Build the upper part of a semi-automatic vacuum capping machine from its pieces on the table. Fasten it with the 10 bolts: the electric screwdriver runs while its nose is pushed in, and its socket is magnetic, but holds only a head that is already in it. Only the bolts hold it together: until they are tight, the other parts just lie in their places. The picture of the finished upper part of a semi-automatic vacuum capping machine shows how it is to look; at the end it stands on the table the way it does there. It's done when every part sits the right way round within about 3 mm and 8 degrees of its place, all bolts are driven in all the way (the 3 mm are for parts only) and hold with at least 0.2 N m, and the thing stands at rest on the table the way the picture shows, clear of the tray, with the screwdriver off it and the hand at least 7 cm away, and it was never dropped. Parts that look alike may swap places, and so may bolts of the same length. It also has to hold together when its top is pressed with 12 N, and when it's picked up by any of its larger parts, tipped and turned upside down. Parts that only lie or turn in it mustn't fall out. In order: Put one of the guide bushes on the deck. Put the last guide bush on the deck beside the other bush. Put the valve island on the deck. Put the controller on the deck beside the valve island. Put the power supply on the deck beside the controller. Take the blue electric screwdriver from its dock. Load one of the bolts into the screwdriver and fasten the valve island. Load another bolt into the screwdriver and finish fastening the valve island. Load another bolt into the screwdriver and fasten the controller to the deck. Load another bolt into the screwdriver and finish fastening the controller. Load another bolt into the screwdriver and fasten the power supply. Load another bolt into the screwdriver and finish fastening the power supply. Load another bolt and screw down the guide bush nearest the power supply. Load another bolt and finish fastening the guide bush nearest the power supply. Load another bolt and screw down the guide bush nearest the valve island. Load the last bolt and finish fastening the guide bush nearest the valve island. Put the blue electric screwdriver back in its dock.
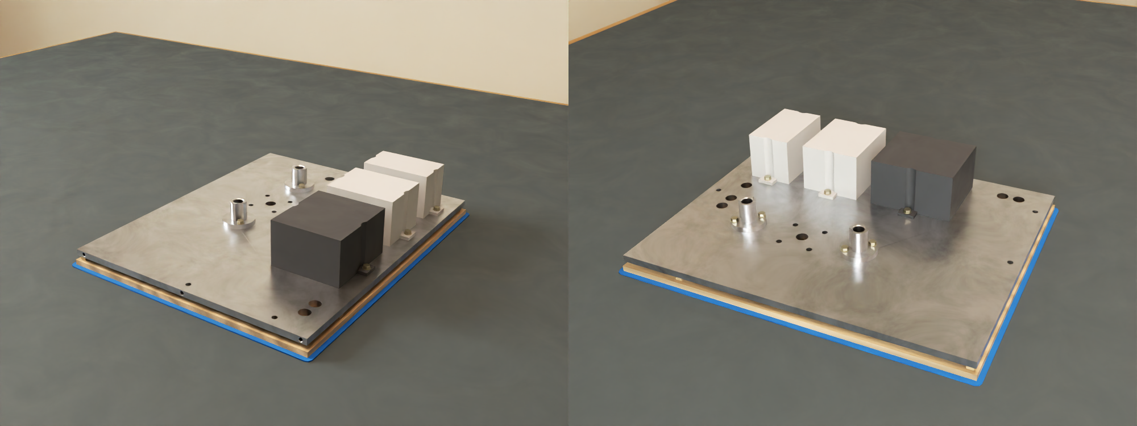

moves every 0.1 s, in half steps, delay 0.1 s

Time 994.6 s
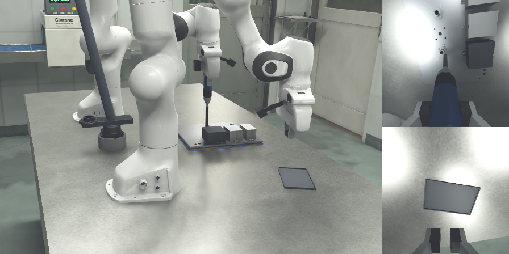C519 R577611560500600500489500599011e489484552 L520596660505600504519503402030e428484707

L502502501
L502502501
hold
L500500500
L502500501
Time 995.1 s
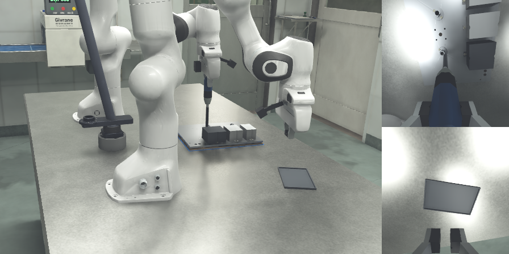C519 R577611560500600500489500599011e489484552 L520597660505600504519503402030e428485706

L500500500
L498500501
L498500499
L501498496
L502498499
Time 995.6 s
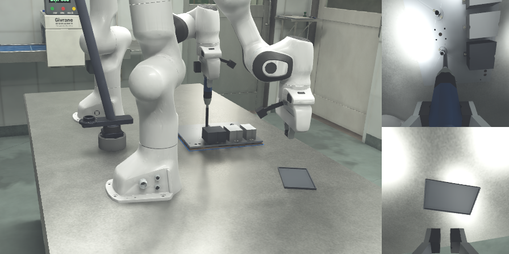C519 R577611560500600500489500599011e489484552 L520597660505600504519503402030e429485706

L501498502
L499498504
L496498499
L499498496
L505498497
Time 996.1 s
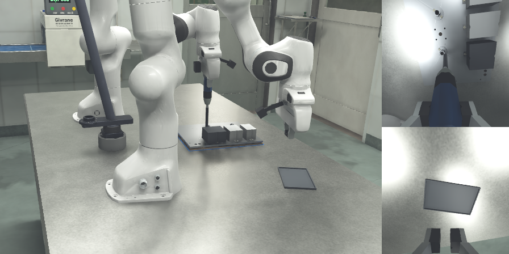C519 R577611560500600500489500599011e489484552 L520597660505600504519503402030e428485706

L503500503
L498500508
hold
L501498498
hold
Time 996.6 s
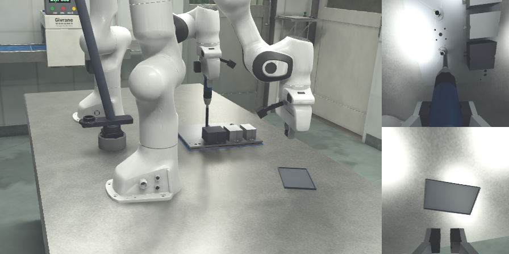C519 R577611560500600500489500599011e489484552 L520597660505600503519502402030e428485706

L501500496
hold
L500498500
hold
L500498500
hold
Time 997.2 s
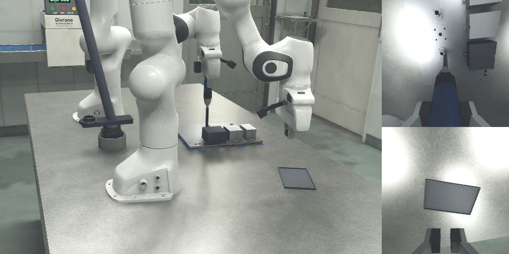C519 R577611560500600500489500599011e489484552 L520598660505600504519503402030e429485706

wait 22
L500500500
L500502500
L500502500
L500502500
L500502500
L500504500
L500504500
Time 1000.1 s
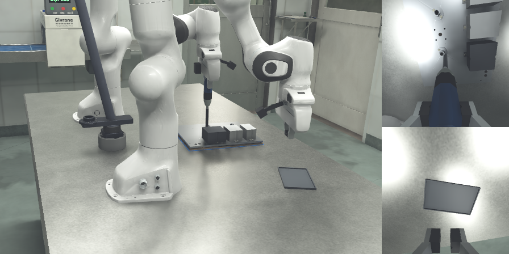C519 R577611560500600500489500599011e489484552 L520598660505600504519503402030e429485706

L500506500
L500510500
L500510500
L500510500
hold
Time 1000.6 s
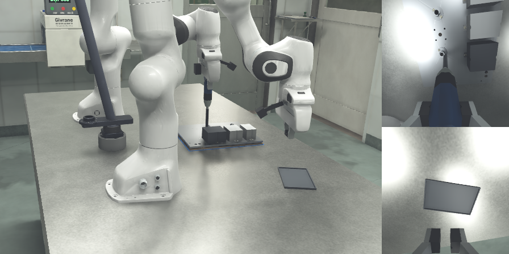C519 R577611560500600500489500599011e489484552 L520599660504600504519503402030e430485705

hold
L498508499
L498510501
hold
hold
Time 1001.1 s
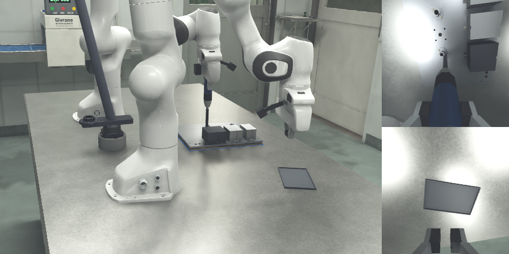C519 R577611560500600500489500599011e489484552 L520599660505600505519504402030e430485705

hold
hold
hold
hold
hold
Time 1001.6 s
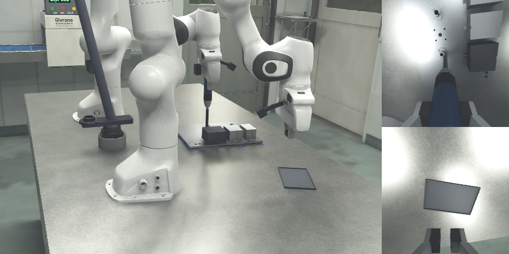C519 R577611560500600500489500599011e489484552 L520600660505600504519503402030e430485705

L500510500500500500500
hold
hold
L498508501
hold
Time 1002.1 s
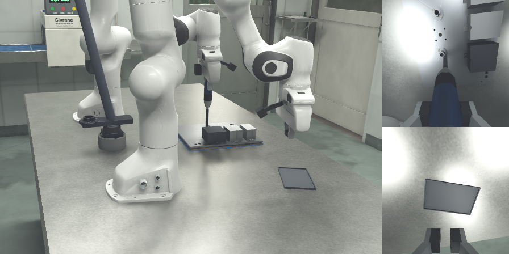C519 R577611560500600500489500599011e489484552 L520600660504600505520504402030e430485705

hold
hold
hold
hold
hold
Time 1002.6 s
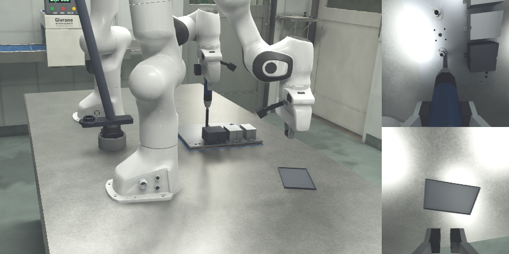C519 R577611560500600500489500599011e489484552 L520600660505600504520503402030e430485705

hold
hold
hold
hold
hold
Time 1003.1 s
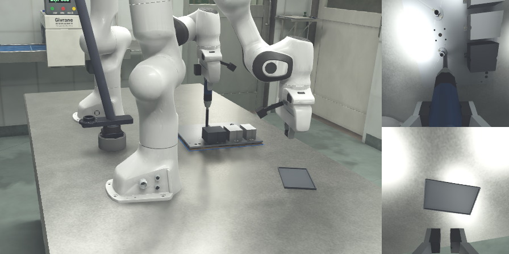C519 R577611560500600500489500599011e489484552 L520600660505600504519503402030e430485705

L500510500
hold
hold
hold
L498508501
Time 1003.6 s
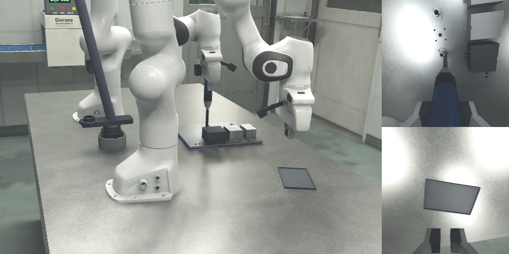C519 R577611560500600500489500599011e489484552 L520600660504600505520504402030e431485705

hold
hold
hold
hold
hold
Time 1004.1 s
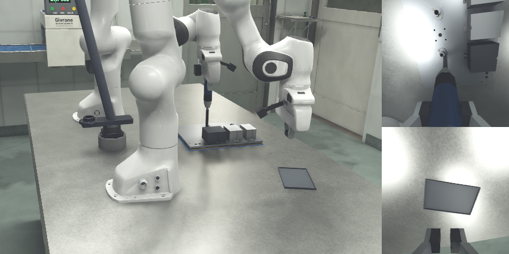C519 R577611560500600500489500599011e489484552 L520600660505600504519504402030e431485705

hold
hold
hold
hold
hold
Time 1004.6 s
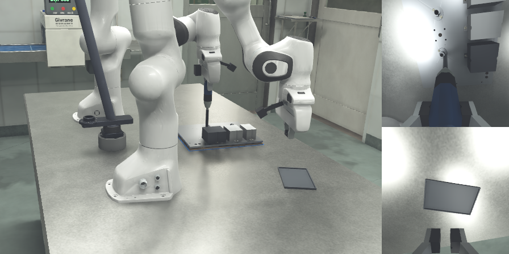C519 R577611560500600500489500599011e489484552 L520600660505600504520503402030e431485705

hold
hold
hold
hold
hold
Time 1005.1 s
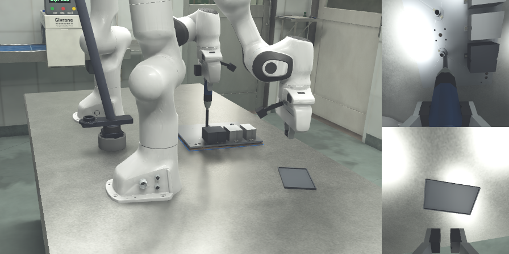C519 R577611560500600500489500599011e489484552 L520600660505600504520503402030e431485705

hold
hold
hold
hold
hold
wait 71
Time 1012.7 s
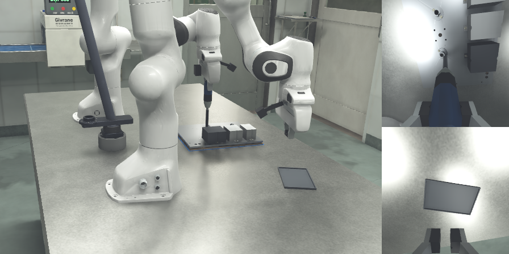C519 R577611560500600500489500599011e489484552 L520600660505600505519504402030e431485705

hold
hold
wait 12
L498498499
L498486499
L497474497
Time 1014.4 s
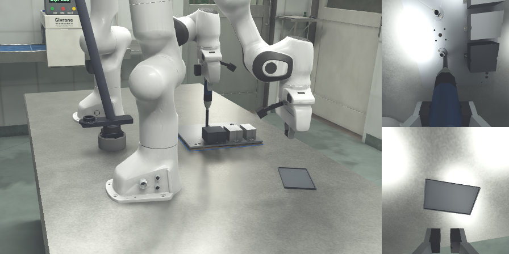C519 R577611560500600500489500599011e489484552 L520600660505600505520504402030e430485705

L497458497
L498452501
L497454512500498500500
L495464534500494500500
L495472561500492500500e469496537
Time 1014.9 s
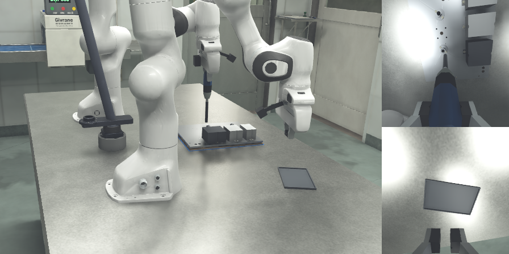C519 R577611560500600500489500599011e489484552 L519590661505600504520503402030e424484709

L493480583500490500500
L492482595498488501500
L490484601499486502500
L492484604500486500500
L492484602500486500500
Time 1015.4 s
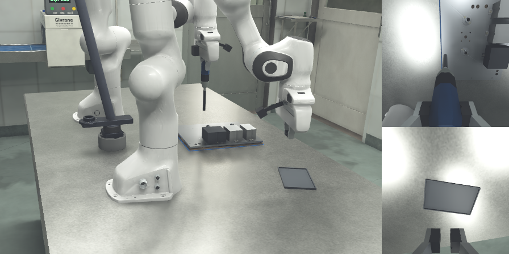C519 R577611560500600500489500599011e489484552 L517585682504600504529502404030e414483719

L492484602500488500500
L492486604500488500500
L494486604500486500500
L494484602500486500500e475506516
L492484602502486501500
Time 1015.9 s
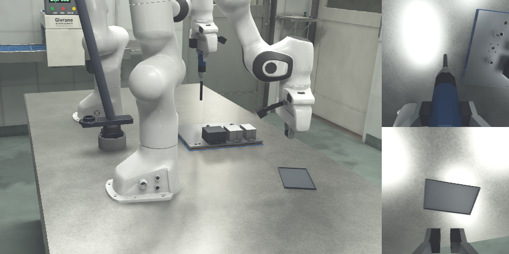C519 R577611560500600500489500599011e489484552 L515581710504600503541501409030e403485725

L492486602502486501500
L494486602500486500500
L488486601500488500500
L479486596500488500500e479506509
L466484592500486500500
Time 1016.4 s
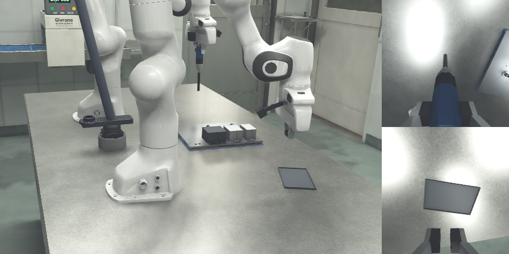C519 R577611560500600500489500599011e489484552 L512578738503600503551501414030e398486727

L452484588500486500500
L445484584500486500500
L441484583500488500500
L441484583500488500500e459514497
L442486581502486501500
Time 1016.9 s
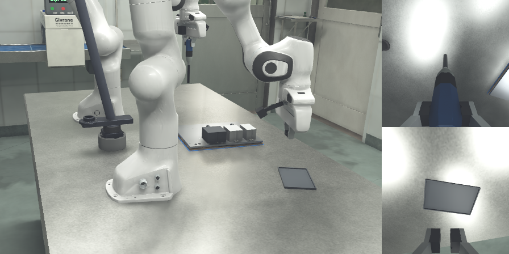C519 R577611560500600500489500599011e489484552 L500574761504600503561500421030e388489727

L442486581501486502500
L439484583499486502500
L439484585500486500500e479508494
L441484585500488500500
L443484584500488500500
